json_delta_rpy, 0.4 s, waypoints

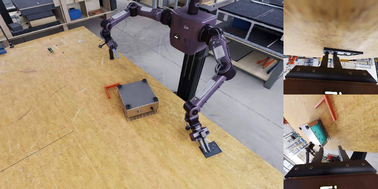R 517 -315 965, -1 75 -66, -50 -57 -65, 48. L 507 616 778, 15 81 -57, -98 18 -1, 14. Base. Camera 1136 781 1748, -45 -56 -70, -78 62 0

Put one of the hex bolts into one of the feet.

{"right": {"position": {"x": 0.1, "y": 0.2, "z": 0.3}, "rotation": {"roll": 0.0, "pitch": -0.1, "yaw": -0.1}}, "left": {"position": {"x": 0.2, "y": 0.2, "z": -1.6}, "rotation": {"roll": -0.3, "pitch": 0.3, "yaw": 0.0}, "grip": 0.10}, "base": {"forward": 0.0, "left": -0.1, "turn_left": 0.0}}
